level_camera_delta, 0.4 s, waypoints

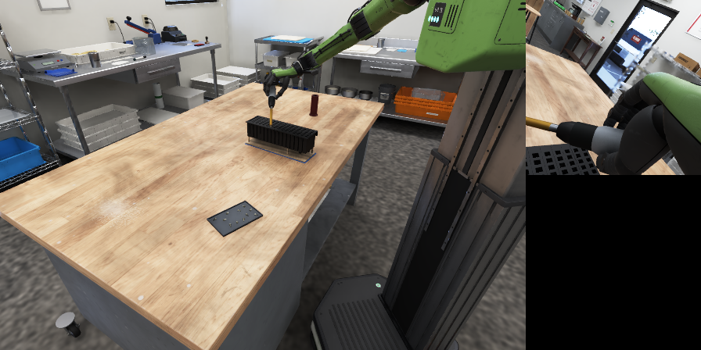R 37 382 1243, -43 90 -11, -87 -44 -20, 28, tips 15 23 124, 24 66 125, 6 65 125, -10 43 56. Base. Camera 606, 0 54 84, 100 0 0

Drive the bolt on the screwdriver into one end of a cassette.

R497487505508492507485t503521494i498488496m500494499 B500500500
